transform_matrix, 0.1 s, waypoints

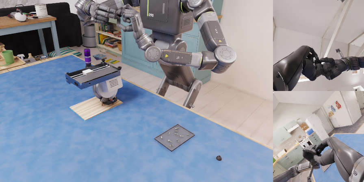R 434 90 447, -50 83 -25, 82 54 16, 12, tips 15 33 124, 24 60 125, 6 61 125, -10 42 57, -22 42 52. L 438 92 449, 50 -83 25, 27 -13 -95, 6, tips 18 -32 107, 18 -62 107, 6 -44 64, -10 -43 56, -22 -42 51. Base. Camera 1058 834 621, -62 -62 -49, -71 70 0
right matrix: -0.273 0.823 -0.498 0.434 0.127 0.544 0.829 0.090 0.954 0.163 -0.253 0.447; gripper: 0.012; thumb: 0.015 0.033 0.124; index: 0.024 0.060 0.125; middle: 0.006 0.061 0.125; ring: -0.010 0.042 0.057; little: -0.022 0.042 0.052
left matrix: -0.824 0.273 0.497 0.438 -0.543 -0.127 -0.830 0.092 -0.164 -0.954 0.253 0.449; gripper: 0.006; thumb: 0.018 -0.032 0.107; index: 0.018 -0.062 0.107; middle: 0.006 -0.044 0.064; ring: -0.010 -0.043 0.056; little: -0.022 -0.042 0.051
base: 0.000 0.000 0.000

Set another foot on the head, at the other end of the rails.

right matrix: -0.275 0.827 -0.490 0.434 0.128 0.536 0.834 0.089 0.953 0.167 -0.253 0.447; gripper: 0.000; thumb: 0.016 0.042 0.122; index: 0.023 0.056 0.124; middle: 0.006 0.057 0.124; ring: -0.011 0.043 0.056; little: -0.021 0.041 0.052
left matrix: -0.824 0.273 0.497 0.439 -0.543 -0.126 -0.830 0.092 -0.165 -0.954 0.252 0.449; gripper: 0.007; thumb: 0.018 -0.031 0.106; index: 0.018 -0.063 0.107; little: -0.021 -0.041 0.052
